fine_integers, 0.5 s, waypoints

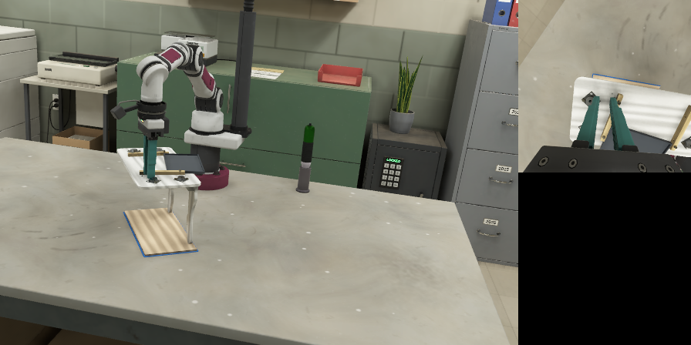R 534 5 207, -1 -1 -100, -78 -62 1, 19. Camera 1778 473 669, -94 -15 -32, -19 98 9
53437,456,20684,28216,-13572,-75,1884

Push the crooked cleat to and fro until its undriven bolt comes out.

53429,448,20683,28311,-13495,-12,2676
